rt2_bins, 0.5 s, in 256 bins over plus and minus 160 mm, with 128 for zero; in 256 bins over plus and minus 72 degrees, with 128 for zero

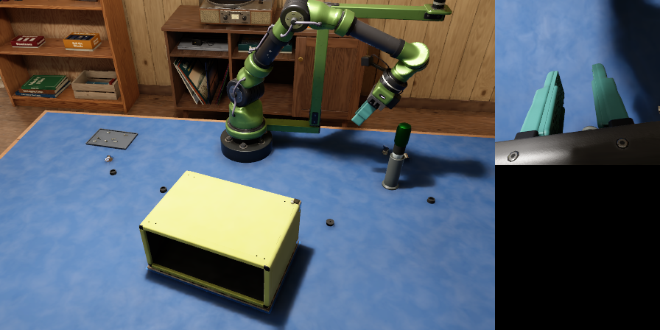R 87 335 194, -10 -48 -87, -95 30 -5, 31. Camera 1140 166 814, -78 -11 -61, -13 99 -1

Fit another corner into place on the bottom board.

0 77 173 87 173 146 211 171
